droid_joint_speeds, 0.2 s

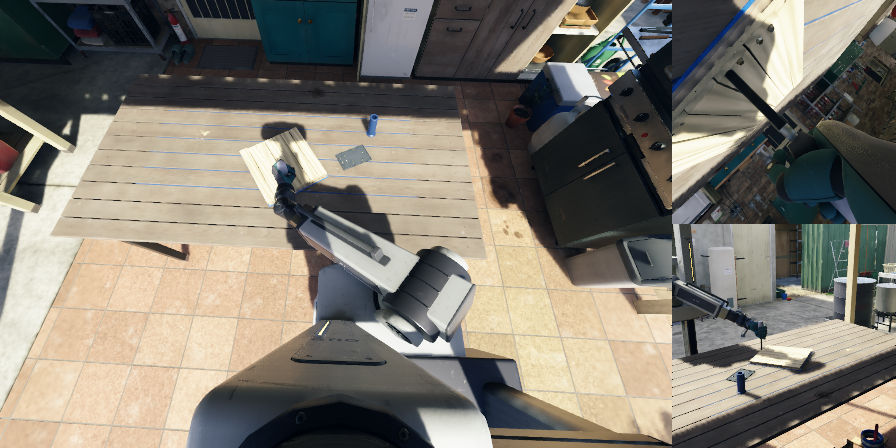R joints -51 62 31 -108 -42 24, 554 363 137, 90 -43 -6, 41 89 -20, 0, tips 35 65 102, 18 32 75, 5 29 74, -9 26 68, -20 27 69. Torso joints 690. Base. Camera 9 174 884, 36 1 -93, 3 -100 0

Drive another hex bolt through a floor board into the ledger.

[0.02, 0.00, -0.008, -0.06, 0.08, 0.03, 1.00, 0.000, 0.000, 0.000, 0.000, 0.000, 0.000, 0.000, 0.000, 0.000, 0.000, 0.000, 0.000, 0.000, 0.000, 0.000, 0.000, 0.000, 0.000, 0.00]
